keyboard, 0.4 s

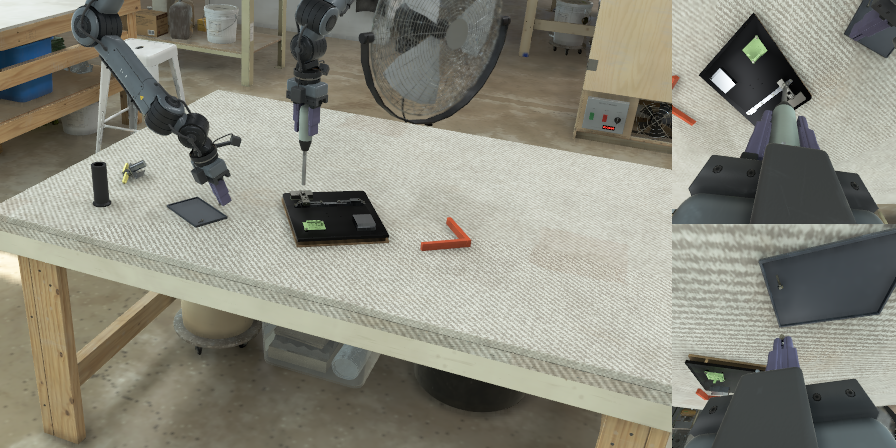R -242 848 1794, 32 93 16, -63 8 77, 2. L -38 658 1834, 1 100 1, -80 0 60, 35. Base. Camera 1663, 3 45 89, 100 -6 0

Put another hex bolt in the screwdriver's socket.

R> d46 r9 s1 k14 q18 l6 x1 L> x34
